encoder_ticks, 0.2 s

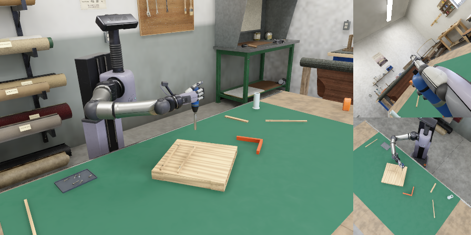R joints 87 71 95 93 9 -31 -4, 566 -164 312, 0 99 13, 100 -1 4, 0, tips 56 80 67, 19 50 80, 4 44 78, -11 46 76. Torso joints 654. Base. Camera 945 -1329 654, -36 86 -37, 93 37 -4
3042,2860,3127,3107,2146,1693,1999,0,56,80,67,19,50,80,4,44,78,-11,46,76,654,0,0,2048

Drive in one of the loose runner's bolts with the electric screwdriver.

2981,2900,3141,3099,2203,1686,1914,0,54,80,67,19,49,78,4,44,75,-10,46,75,653,0,0,2048
